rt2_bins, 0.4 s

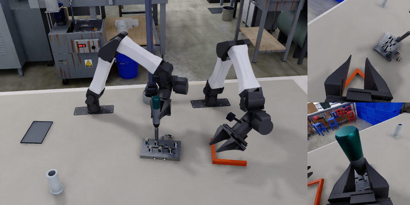R 362 -9 177, 86 -31 -41, -33 -94 1, 30. L 481 201 110, 29 -72 -64, -93 -37 -1, 40. Camera 1211 -80 847, -81 6 -58, 8 100 -1

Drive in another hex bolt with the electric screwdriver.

0 127 126 143 129 128 128 186 128 128 128 128 128 128 117
